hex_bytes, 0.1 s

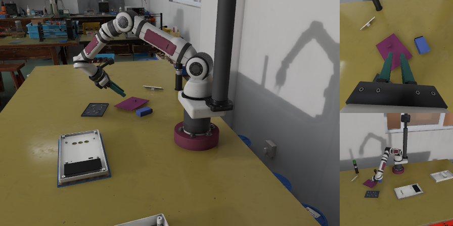R -221 456 1252, 56 69 45, 39 25 -89, 21. Camera 1303, 0 41 91, 100 0 0

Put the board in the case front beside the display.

85B79A82571370F93DBC8
